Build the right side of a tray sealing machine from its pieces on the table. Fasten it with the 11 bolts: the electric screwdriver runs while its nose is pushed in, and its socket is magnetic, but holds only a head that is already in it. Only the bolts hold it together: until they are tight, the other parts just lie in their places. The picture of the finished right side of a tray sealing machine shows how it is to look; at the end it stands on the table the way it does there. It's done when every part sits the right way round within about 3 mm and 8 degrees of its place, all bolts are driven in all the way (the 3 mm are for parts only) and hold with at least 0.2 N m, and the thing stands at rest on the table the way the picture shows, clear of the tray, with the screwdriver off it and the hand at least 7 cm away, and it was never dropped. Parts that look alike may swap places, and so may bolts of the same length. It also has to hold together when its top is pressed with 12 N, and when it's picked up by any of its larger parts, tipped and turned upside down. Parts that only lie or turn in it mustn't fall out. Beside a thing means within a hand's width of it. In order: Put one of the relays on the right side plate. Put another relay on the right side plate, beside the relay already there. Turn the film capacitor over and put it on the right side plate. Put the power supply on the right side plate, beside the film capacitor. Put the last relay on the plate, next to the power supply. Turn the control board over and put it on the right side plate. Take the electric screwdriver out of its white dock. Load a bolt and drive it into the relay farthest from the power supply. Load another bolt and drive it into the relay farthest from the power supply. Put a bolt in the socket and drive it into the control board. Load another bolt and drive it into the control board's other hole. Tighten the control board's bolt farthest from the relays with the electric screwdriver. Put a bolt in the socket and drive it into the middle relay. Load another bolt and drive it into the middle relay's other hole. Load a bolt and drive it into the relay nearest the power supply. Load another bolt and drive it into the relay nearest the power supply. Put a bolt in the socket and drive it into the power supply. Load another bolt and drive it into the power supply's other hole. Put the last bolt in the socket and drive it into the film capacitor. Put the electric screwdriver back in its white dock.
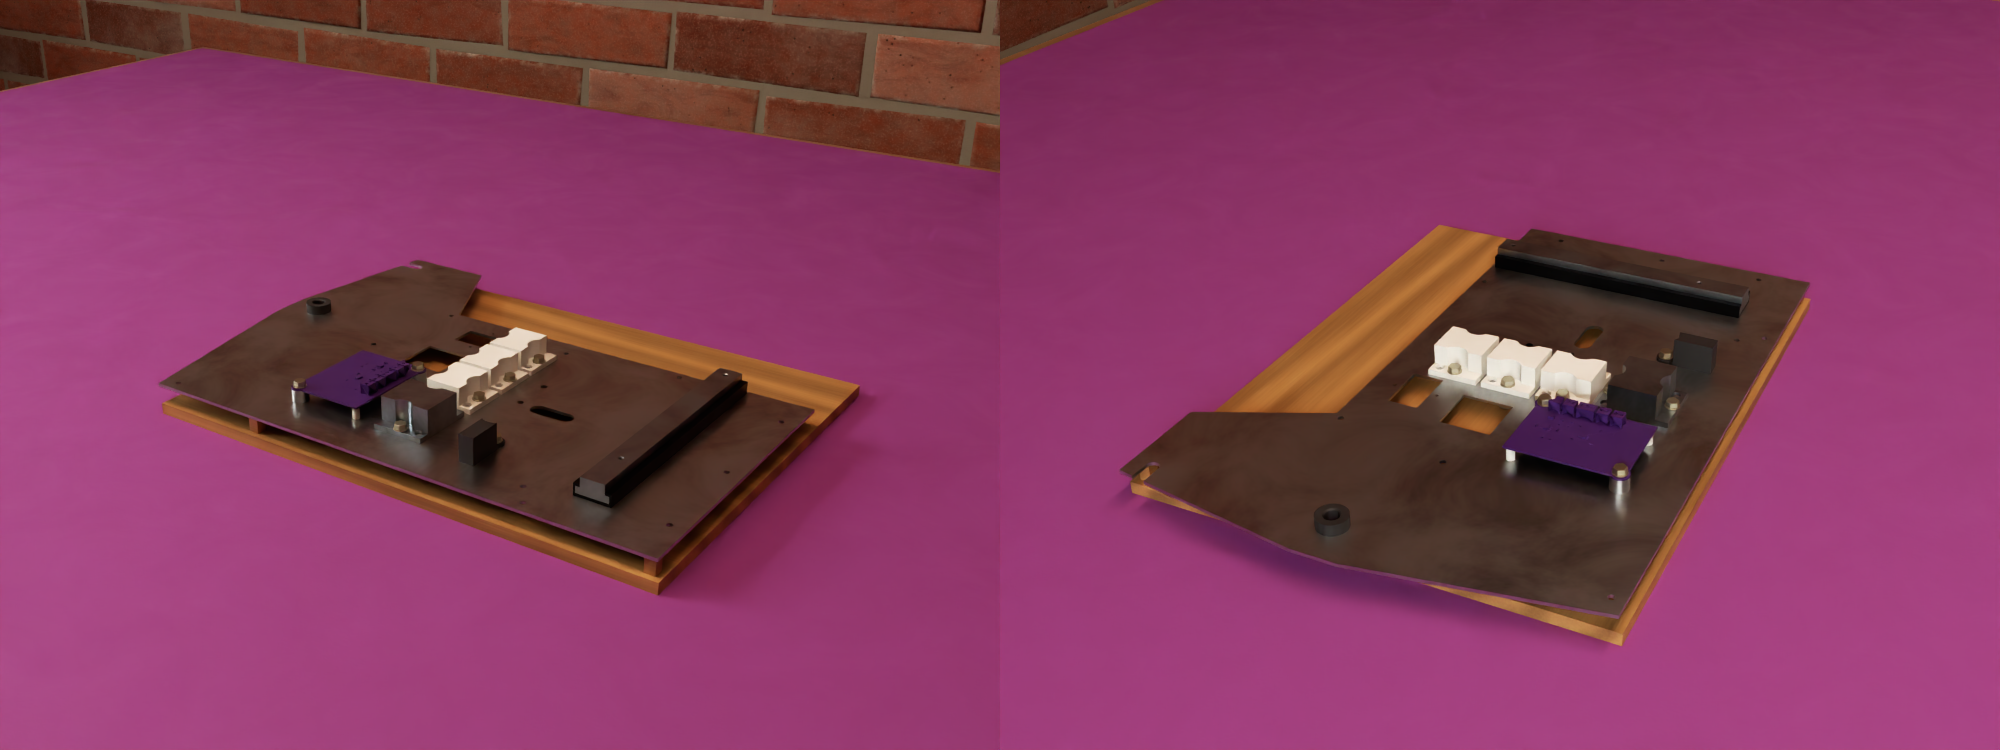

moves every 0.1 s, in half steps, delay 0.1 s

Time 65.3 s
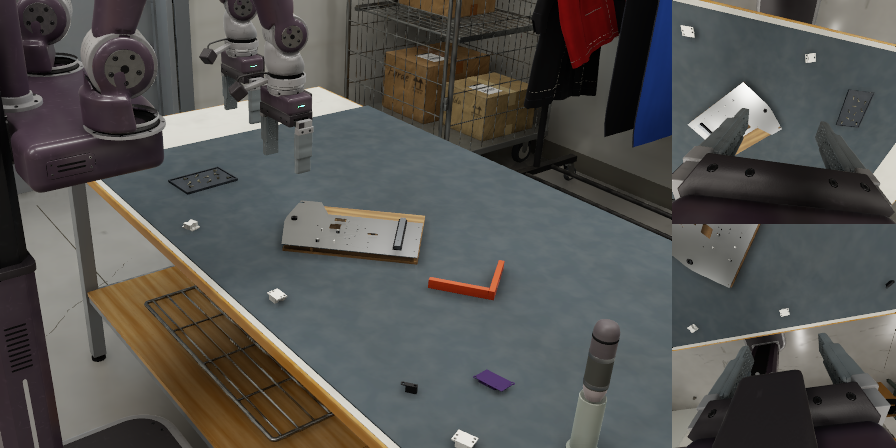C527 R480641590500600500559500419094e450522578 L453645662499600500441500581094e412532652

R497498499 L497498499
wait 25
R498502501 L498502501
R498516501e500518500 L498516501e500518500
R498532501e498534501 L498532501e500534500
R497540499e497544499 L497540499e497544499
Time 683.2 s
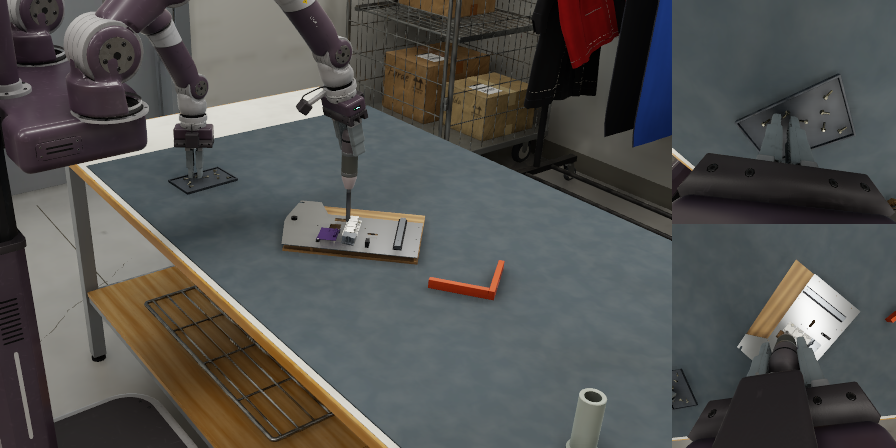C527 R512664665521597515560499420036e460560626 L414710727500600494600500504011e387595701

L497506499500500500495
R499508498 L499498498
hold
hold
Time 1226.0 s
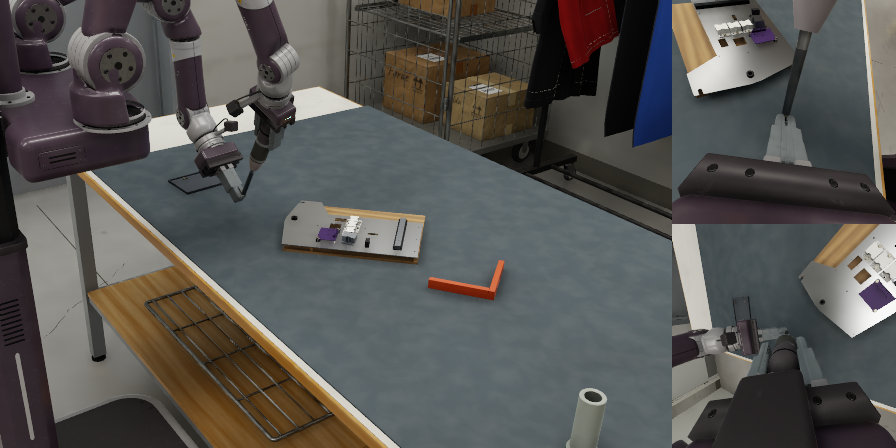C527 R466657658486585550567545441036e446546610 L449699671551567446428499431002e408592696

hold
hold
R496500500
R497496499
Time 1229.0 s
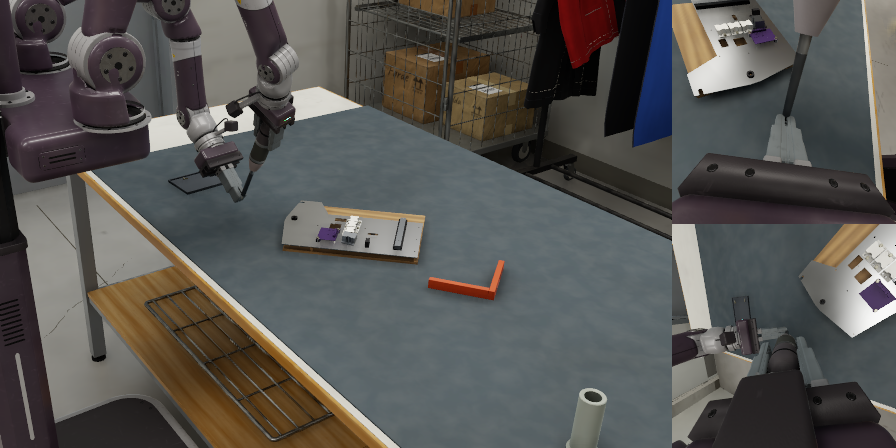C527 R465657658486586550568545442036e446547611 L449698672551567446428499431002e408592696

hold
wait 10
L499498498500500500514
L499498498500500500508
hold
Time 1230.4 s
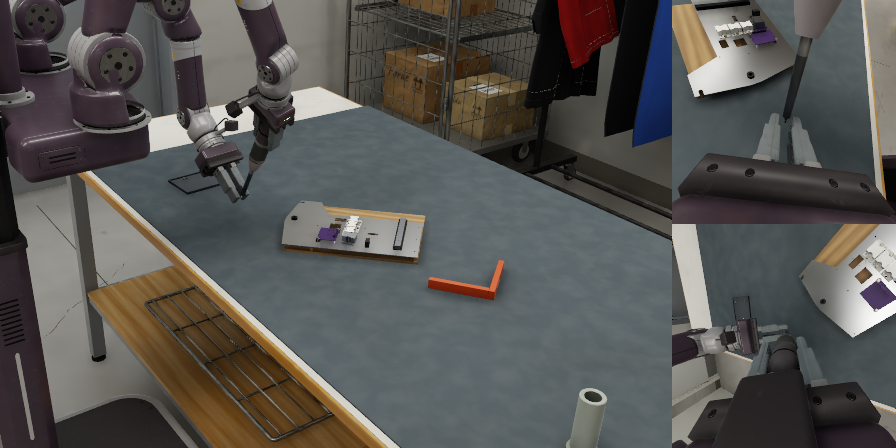C527 R465657658486585550567545442036e446547611 L449698671551567446428499431014e408592696

R499496498
R499494498
R502486495
R503476492
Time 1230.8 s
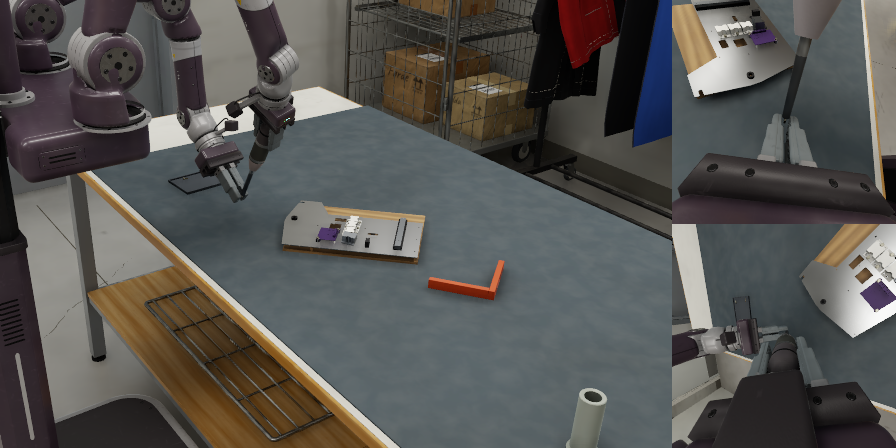C527 R466656658486585550567545442036e446546610 L449698671551567446428499431009e408592696

R505476491
R504480494
R501486497
hold
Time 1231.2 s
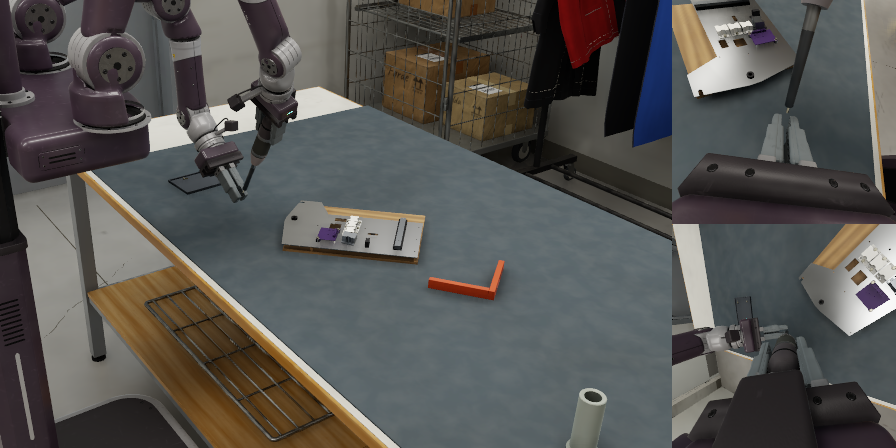C527 R467653657486585550567545442036e445544609 L449698671551567446428499431009e408592696

hold
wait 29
L500498500500500500506
hold
L493494503500500500505
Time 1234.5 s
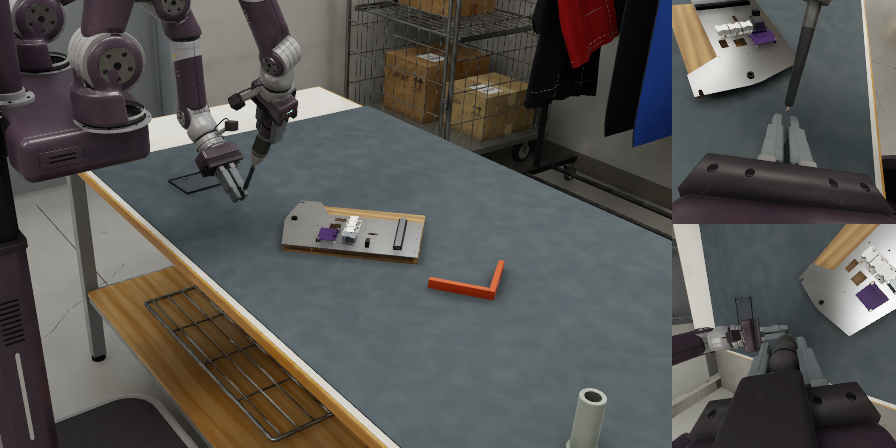C527 R467653657486585550567545442036e445544609 L449698671551567446428499431013e408592696

L483486515
R506492495 L478482528507506497505
R520486491 L478484539517514494500
R542484490495504498500 L481490546528520494500
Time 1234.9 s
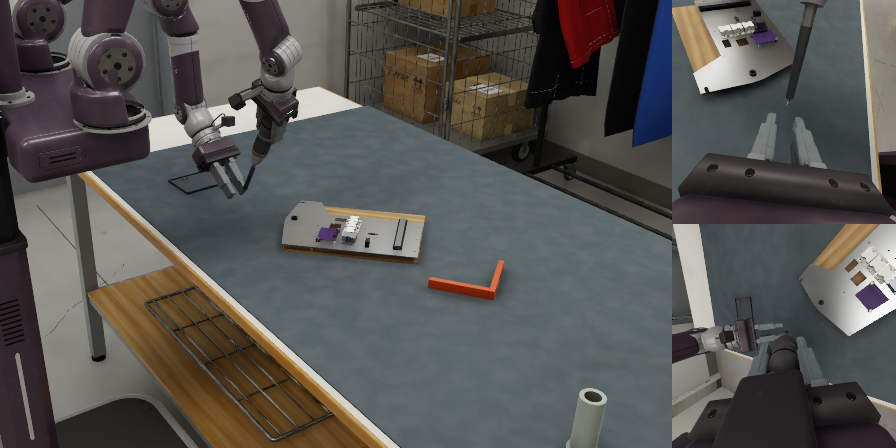C527 R467652656486585550567545442036e446543608 L447696675551567446426502432023e406589699

R560486488488508492500 L489500547538528491500
R573494486483510488500 L493504547542534492500
R578500488477514484500 L492502550545536493500
R581504489474518481500 L493502552543538493500
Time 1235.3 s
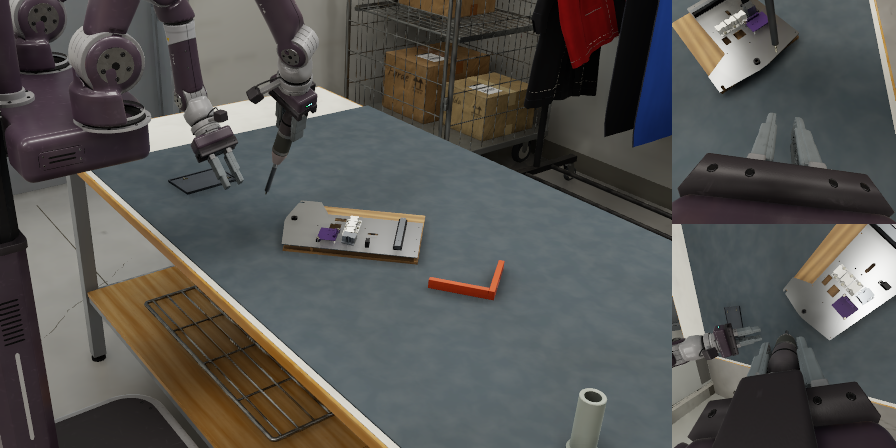C527 R482651653494591541566534434036e450542609 L444696687545578457414524455023e403583701

R582504491476518480500 L493502552542540496500
R582504491477518480500 L494502553543540498500
R582506491477518480500 L491500553542542500500
R568514495481514482500 L491500553540542501500
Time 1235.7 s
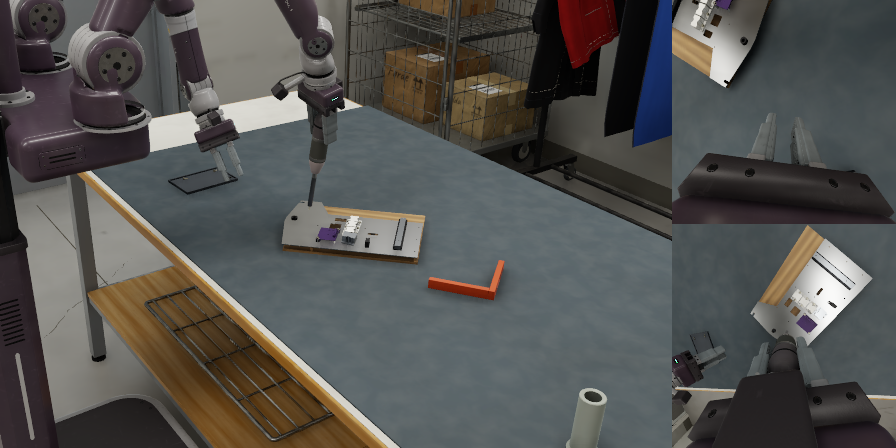C527 R500653651512597523560511421036e456545615 L442697698537589471407536492023e402580701

R545526497487510486500 L492502554539542504500
R522528499494506492500 L493500552537544505500
R506524499498502496500 L494498549536546507500
R500516500 L492498550537546509500
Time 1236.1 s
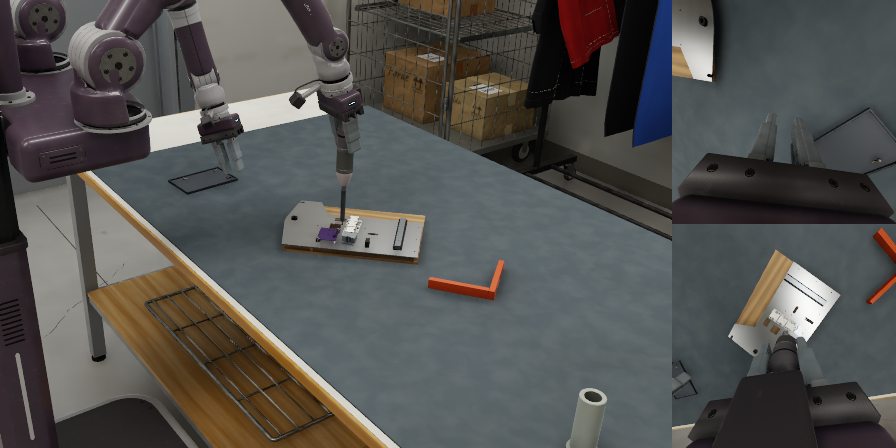C527 R509658651521597513555500417036e459550618 L441697709528595485409532528023e403578701

L492500550535546510500
L493502547532542512500
L491504544526536512500
L492508541521530512500
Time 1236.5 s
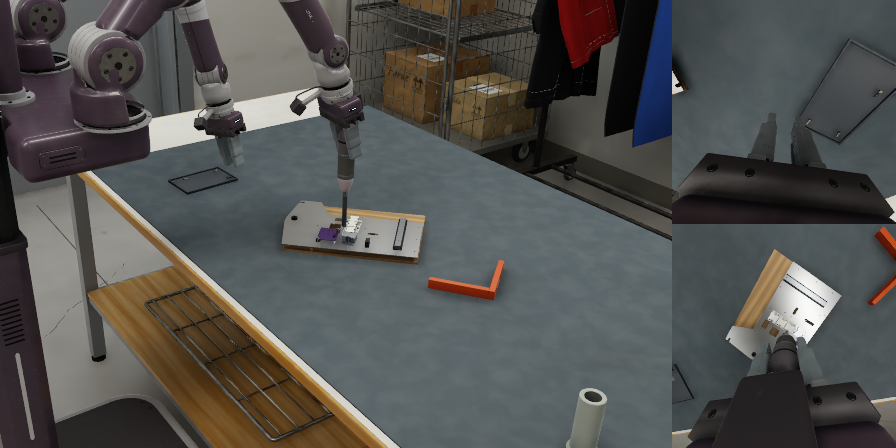C527 R510661651521597513555499417036e459552619 L440697720519598501424514563023e407576703

L493522538517522508500
L493536536511516504500
L491534528506508504500
L491526515
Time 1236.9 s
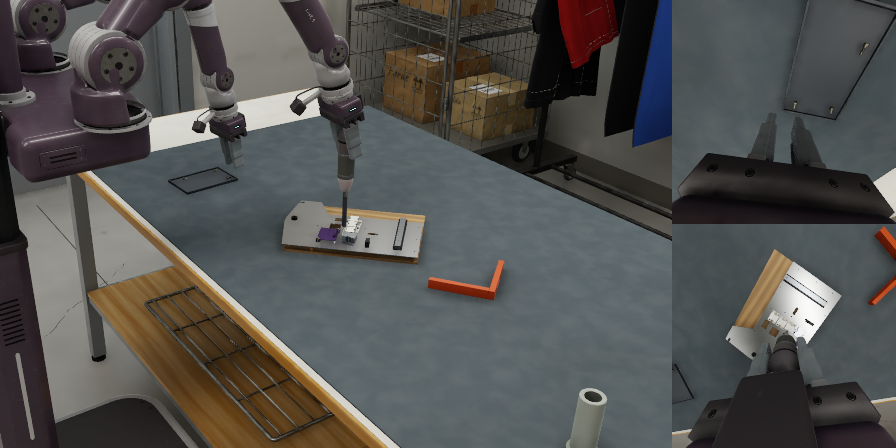C527 R510661651521597513555499417036e459552619 L439702729514599510436501577023e411580708

L496512506
hold
hold
hold
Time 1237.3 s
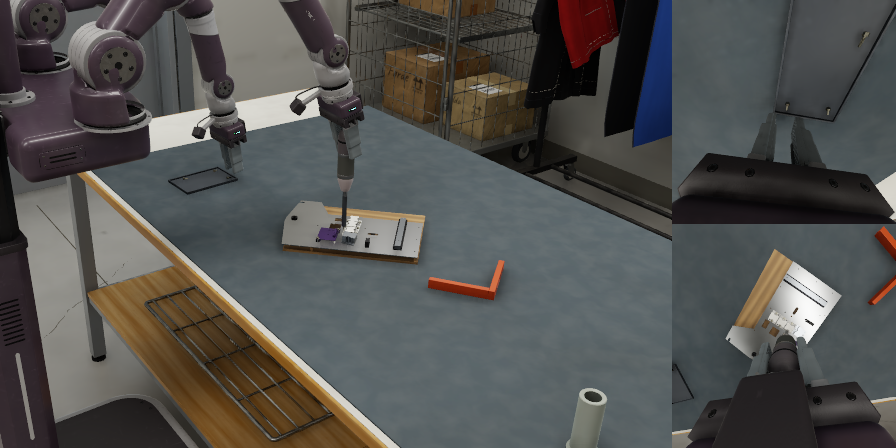C527 R510661651521597513555499417036e459552619 L439706731513599511437500577023e411584709

R497496499
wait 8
R499500498
R500504496
R498504496
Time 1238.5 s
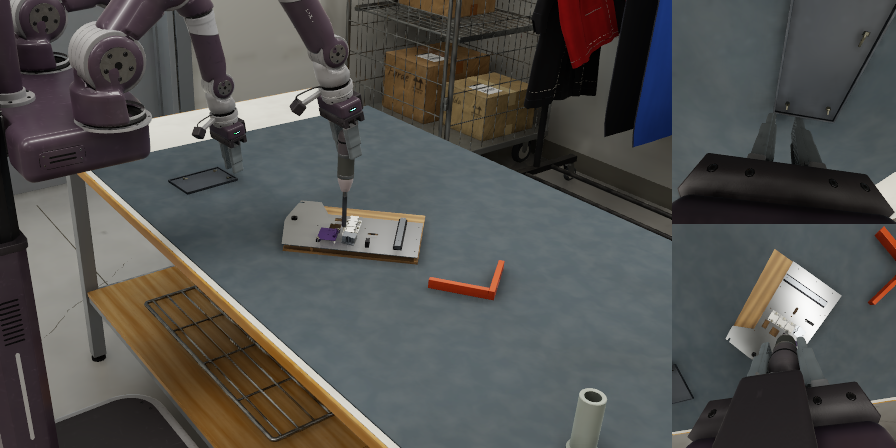C527 R510661651521597513555499417036e460552619 L439705731513599511437500577023e411584709

hold
R497500499
hold
hold
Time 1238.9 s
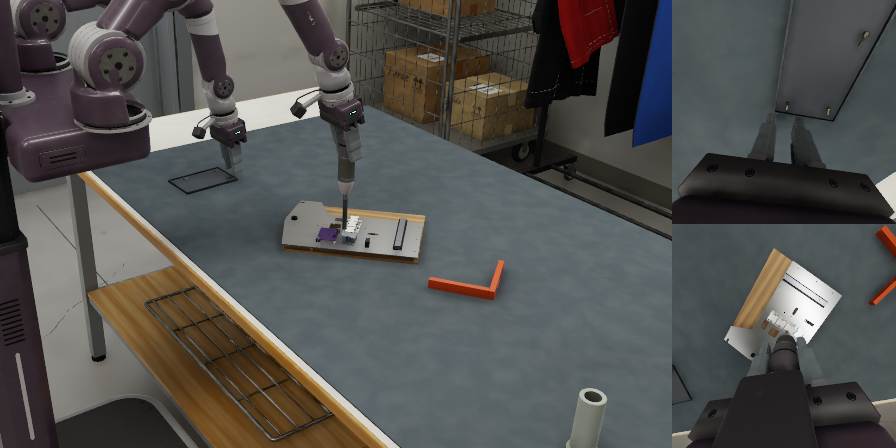C527 R510663651521597513555499417036e460553619 L439705731513599511437500577023e411584709

hold
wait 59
R497498499
R497502499
R497506499
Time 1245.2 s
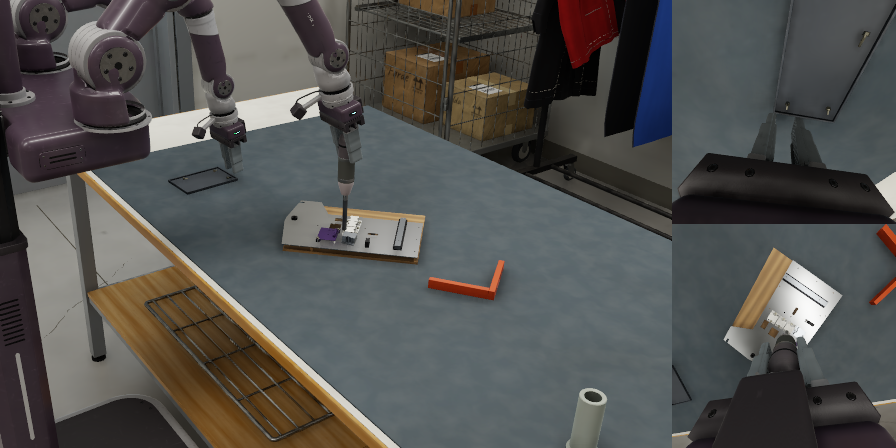C527 R510663651521597513555499417036e460553619 L439705731513599511437500577023e411584709

R497508499
R497510499
hold
hold
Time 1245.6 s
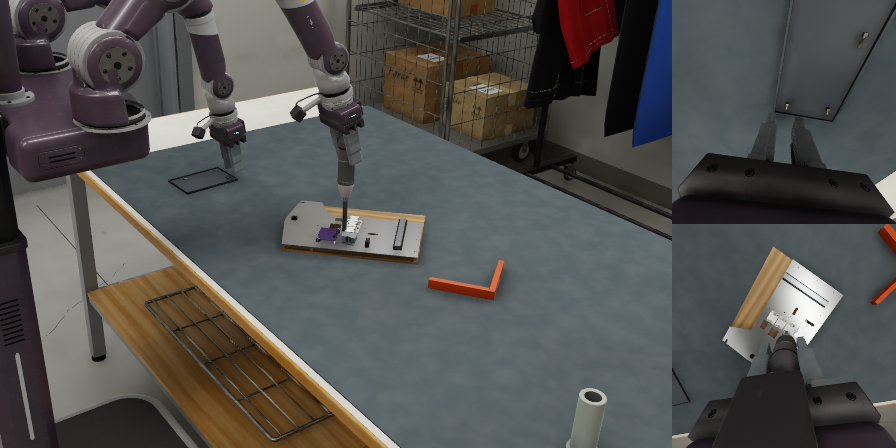C527 R510664651521597513555499417036e461554619 L438705731513599511437500577023e411584709

R500506500
hold
R499506498
R498506496501500497500
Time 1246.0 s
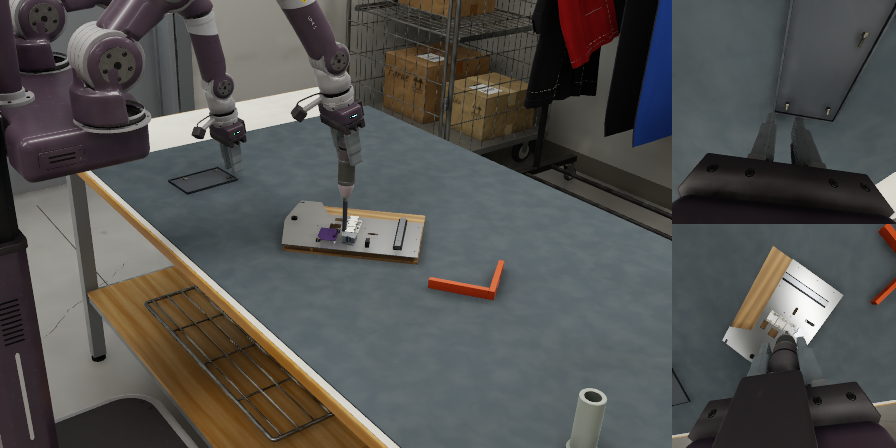C527 R510664651521597513555499417036e461555619 L438705731513599511437500577023e411584709

hold
R498506496
R497508497
hold
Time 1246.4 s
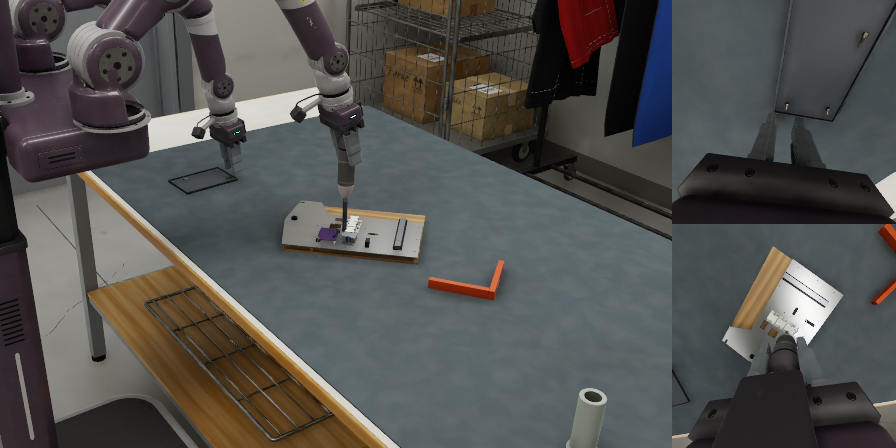C527 R510664651521597513555499417036e461555619 L438705731513599511437500577023e411584709

R497506497
hold
hold
R499508498
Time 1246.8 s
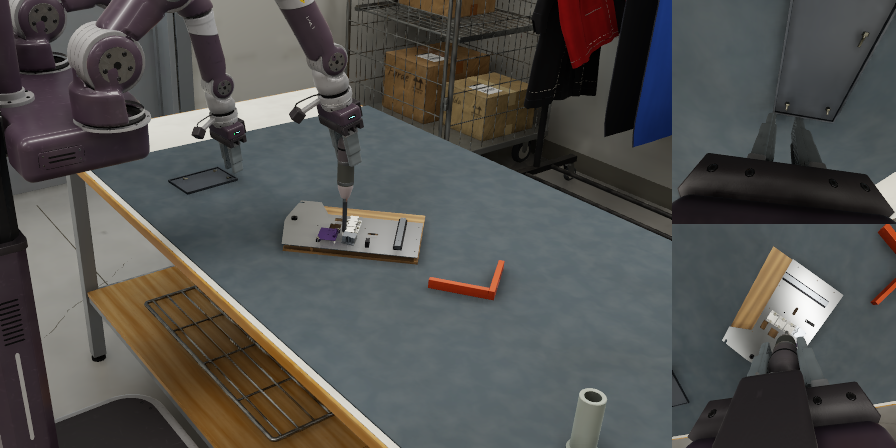C527 R510665651522597513555499417036e461554619 L438705731513599511437500577023e411584709

hold
hold
hold
hold
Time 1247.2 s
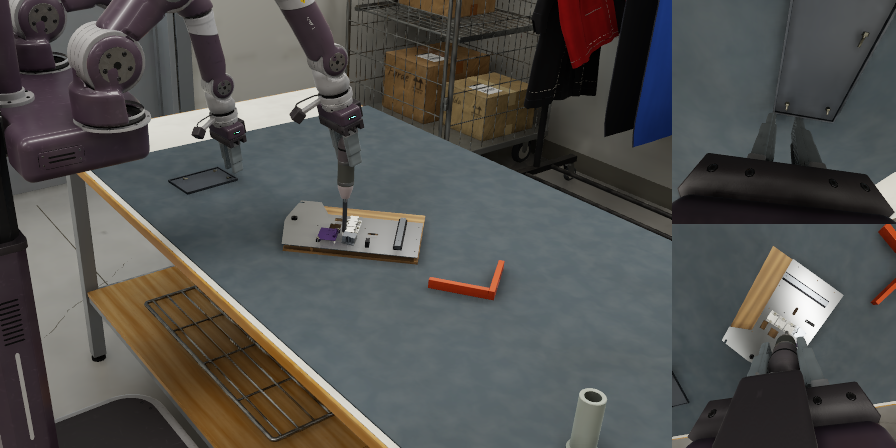C527 R510665651522597513555499417036e461555619 L438705731513599511437500577023e411584709

hold
hold
hold
L499500498498500501497
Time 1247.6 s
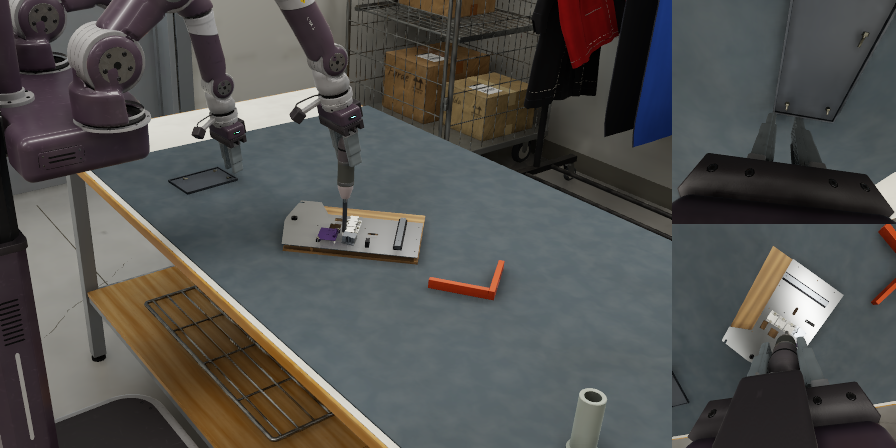C527 R510665651522597513555499417036e461555620 L438705731513599511437500577023e411584709

L497504497495496504508
R499508498 L494506496492494510500
L493506494490492511497
L493504494492492510500
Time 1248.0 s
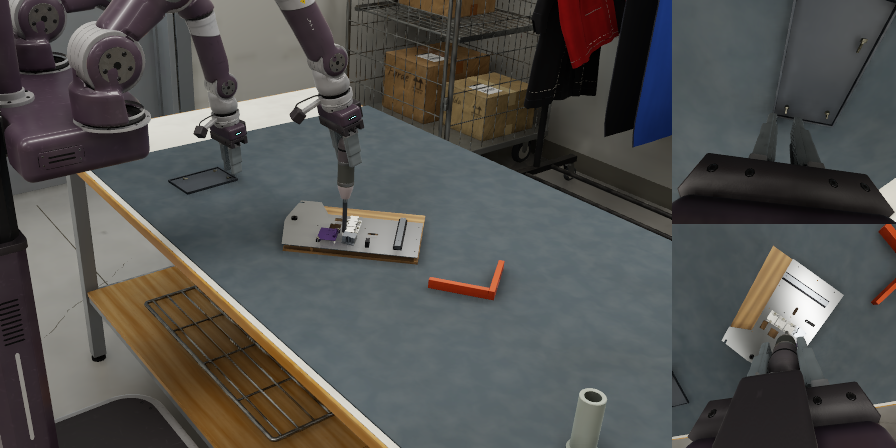C527 R510665651522597513555499417036e461555620 L438707731508600507434500575021e411585709

L493506494494496507497
L493508494
L497508497500500500497
R498508496 L497510499
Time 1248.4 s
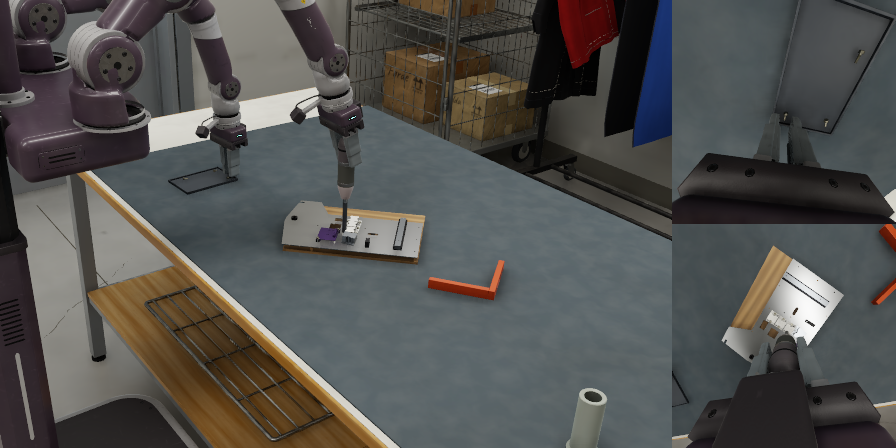C527 R510665651522597513555499417036e461555620 L436708730503600503432500573012e411588709

L497510499
L499510498
L499498498
L500498500
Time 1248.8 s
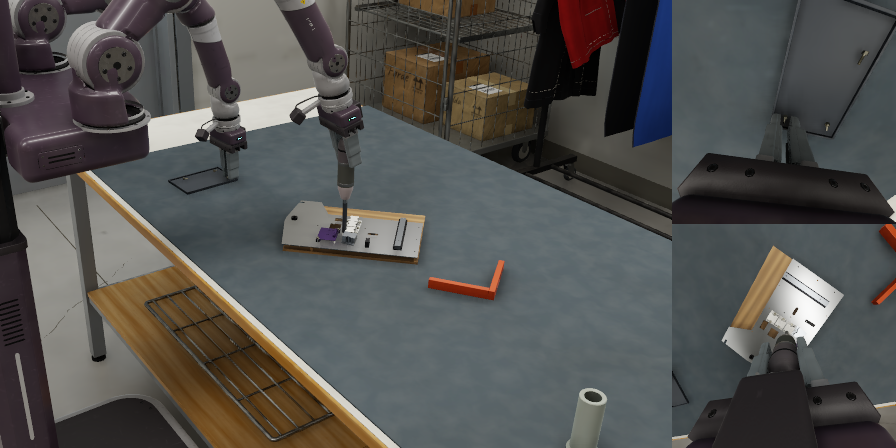C527 R510665651522597513555499417036e461555620 L436710730503600503432500573012e411590709

hold
hold
L500498500
hold
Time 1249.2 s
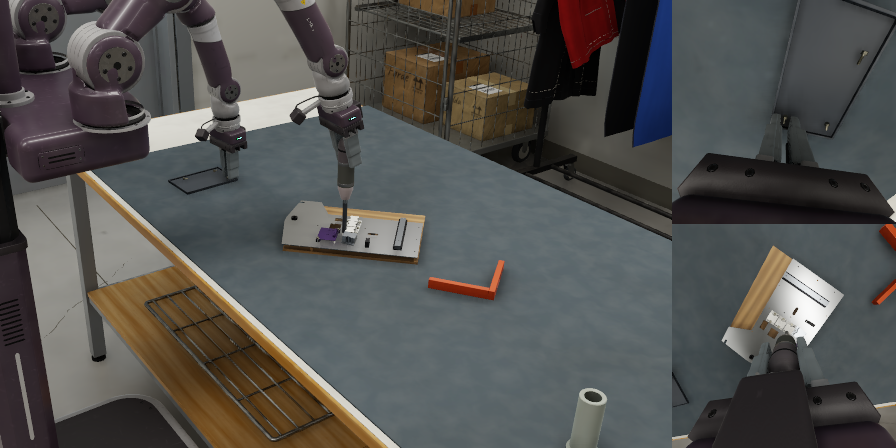C527 R510665651522597513555499417036e461555620 L436710730503600503432500573012e411589709

R499506498 L500498500500500500497
hold
L499500498502500499497
R499508498
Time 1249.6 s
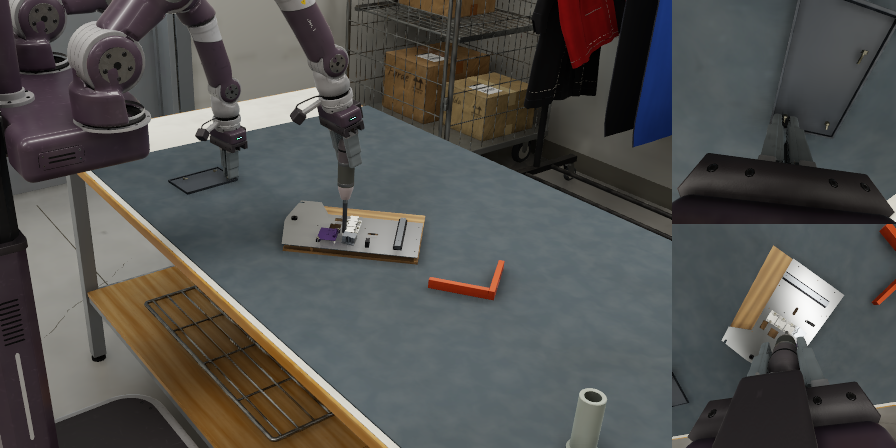C527 R510665651521597513555499417036e461555620 L436710730503600503432500573006e411589709

L499500498500500500500
hold
hold
L499500498500500500508
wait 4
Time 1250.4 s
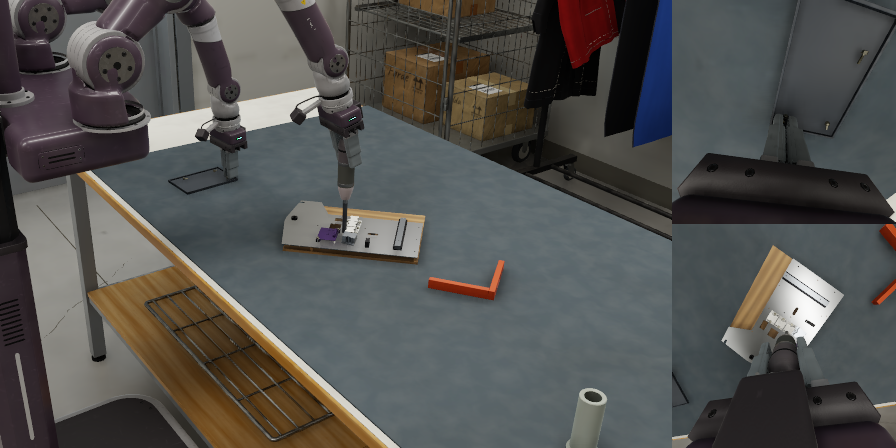C527 R510665651521597513555499417036e461555620 L436710730503600503432500574006e411589709

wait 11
L500498500
L497492499
L496482500
L483484497
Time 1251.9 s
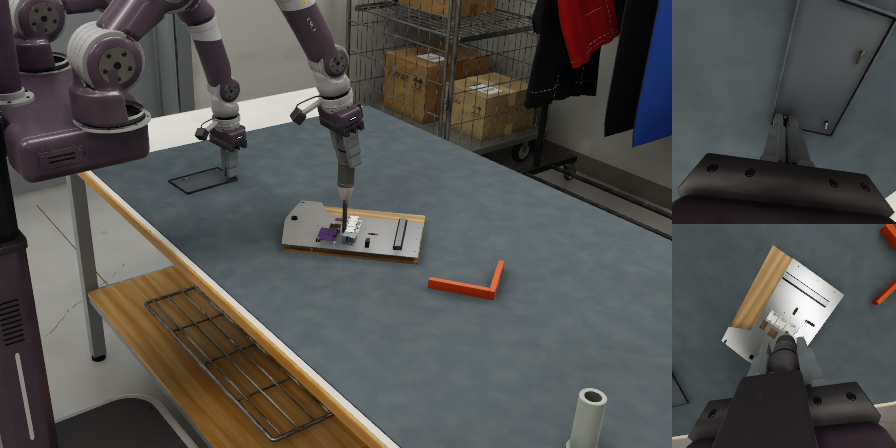C527 R510665651521597513555499417036e461555620 L436709730503600503432500574006e411589709

L471492494
L465500492
L471500494
L480504494
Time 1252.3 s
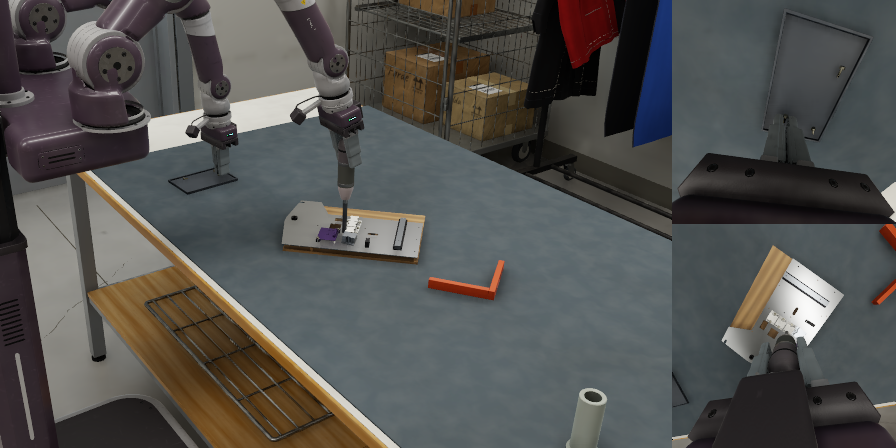C527 R510665651522597513555499417036e461555620 L430707729504600503432500573006e409585711

L492506497
L497508499
L500508500500500500514
L499504498500500500505
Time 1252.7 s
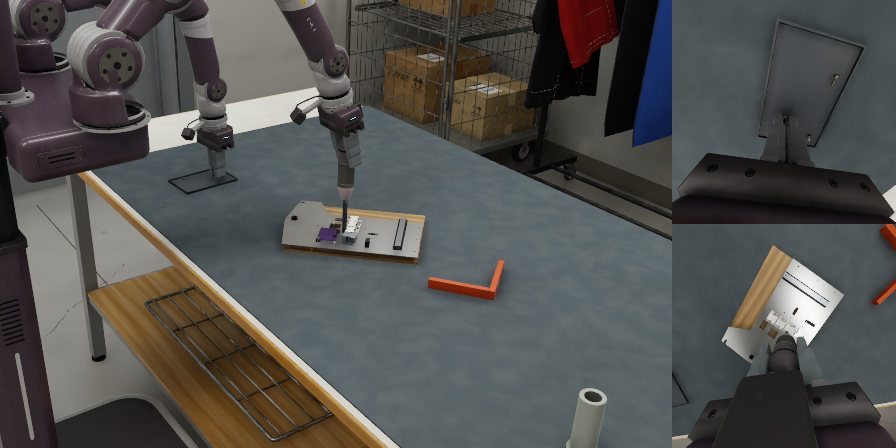C527 R510665651521597513555499417036e461555620 L428709728503600503432500574006e409586711

L499500498
hold
hold
hold
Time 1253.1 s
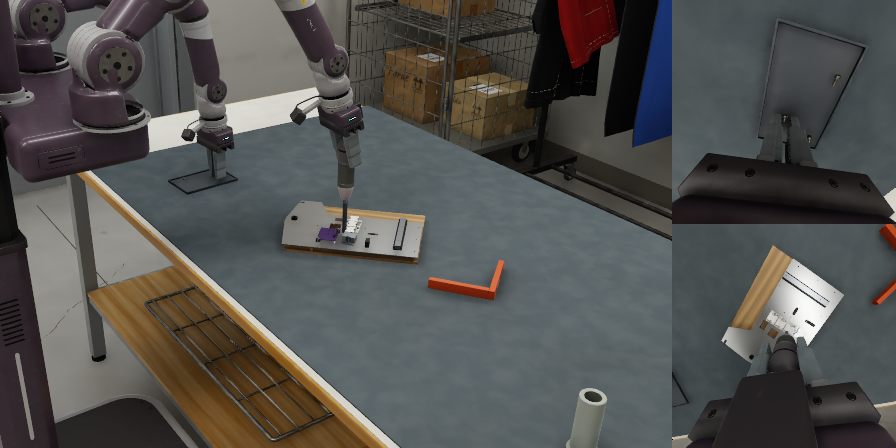C527 R510665651522597513555499417036e461555620 L428710728503600503432500574011e409586711

L500498500
L503488503
L507478506
L509476505
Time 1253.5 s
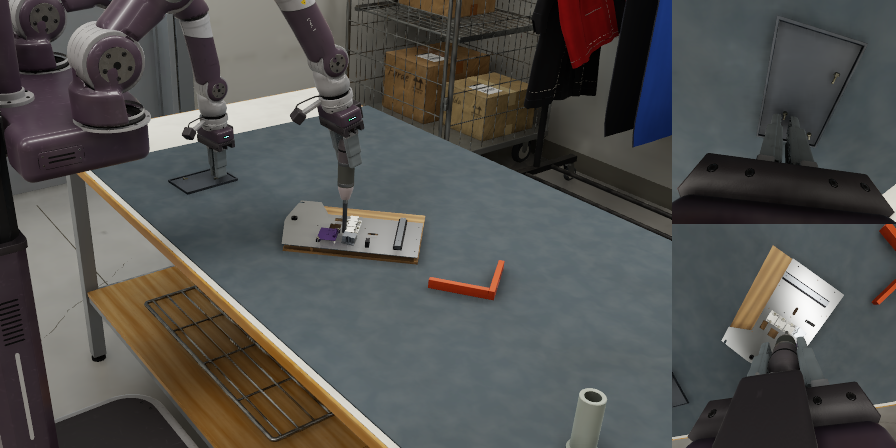C527 R510665651522597513555499417036e461555620 L429708729503600503432500574011e409586711

L506480504
L503488501
hold
hold
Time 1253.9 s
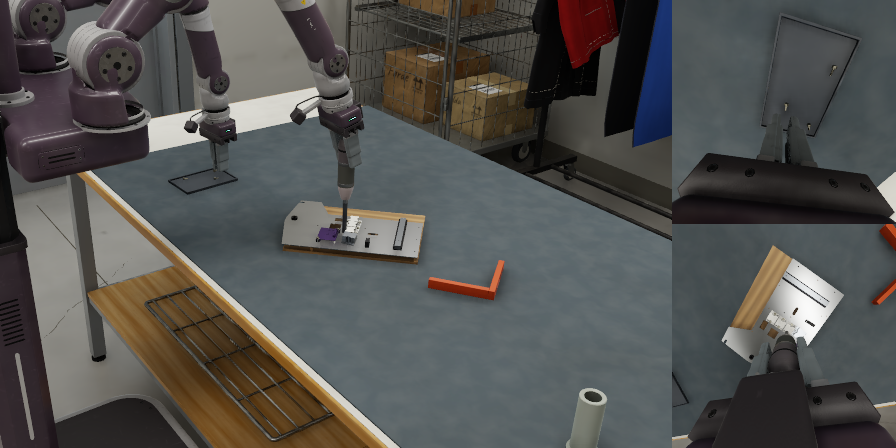C527 R510665651522597513555499417036e461555620 L430705730503600503432500574011e409583711

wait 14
L499498498500498500508
L498500501500492500500
L498502501500486500508
L498502501500486500500
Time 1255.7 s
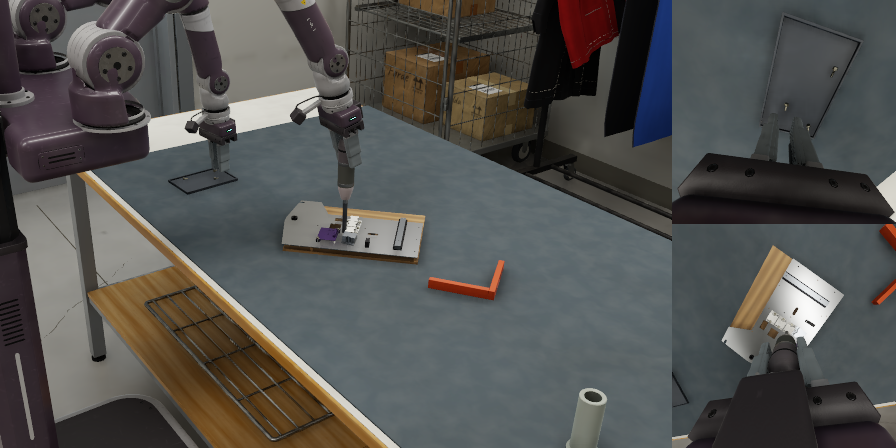C527 R510665651521597513555499417036e461555620 L430705730503600503429500571024e409583711

L498502501500488500500
hold
hold
hold
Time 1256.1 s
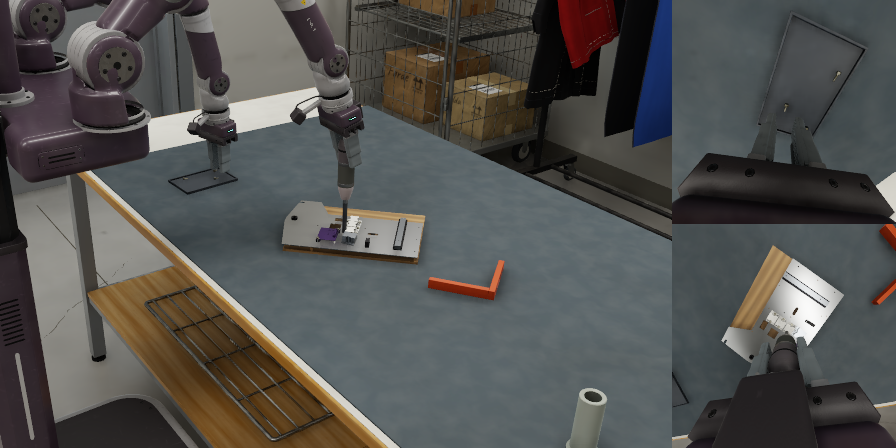C527 R510665651522597513555499417036e461555620 L430706730503600503425500566024e408583711

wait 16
L499500498500498500486
L499502498500500500500
L498506496
L497510495502504499500
L497510495
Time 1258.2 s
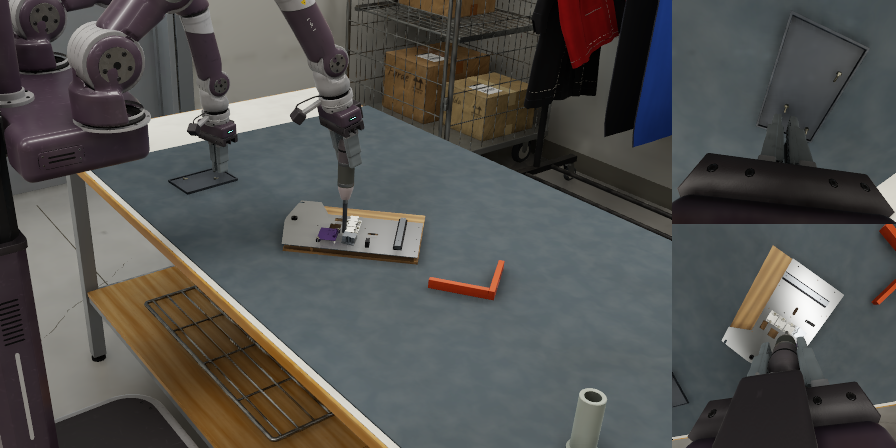C527 R510665651521597513555499417036e461555620 L429707730503600504425500566009e409585711

L498508496500504500500
L498508496
L497510497500502500500
L499512498
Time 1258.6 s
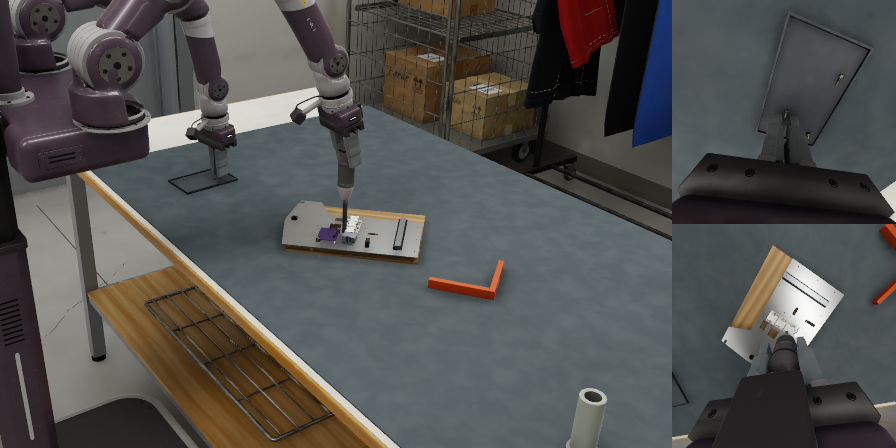C527 R510665651521597513555499417036e461555620 L429709729503600504426500568009e409587711

L500510500
L500506500
L499498498500500500491
hold
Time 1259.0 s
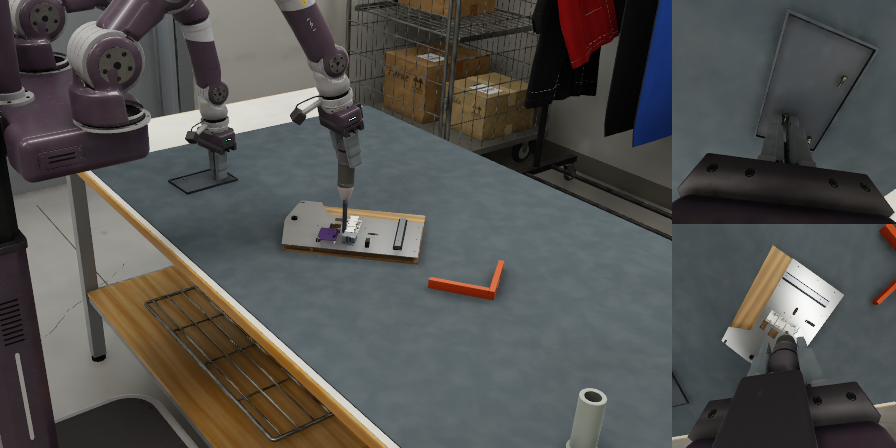C527 R510665651522597513555499417036e461555620 L429711729503600504427500568009e409588711

hold
hold
hold
hold
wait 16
